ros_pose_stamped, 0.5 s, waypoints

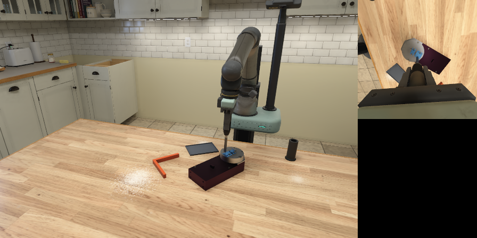R 618 -26 209, 1 -1 -100, 100 0 1, 30. Base. Camera 1518 95 608, -87 -32 -38, -34 94 -2
pose: {position: {x: 0.6179, y: -0.0257, z: 0.2088}, orientation: {x: 0.708, y: 0.707, z: -0.002, w: 0.007}}
gripper: {position: 0.0304}
base: {forward: 0.0000, left: 0.0000, turn_left: 0.000}

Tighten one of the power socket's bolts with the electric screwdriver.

pose: {position: {x: 0.6171, y: -0.0241, z: 0.2038}, orientation: {x: 0.707, y: 0.707, z: -0.003, w: 0.007}}
gripper: {position: 0.0004}
base: {forward: 0.0000, left: -0.0003, turn_left: 0.000}
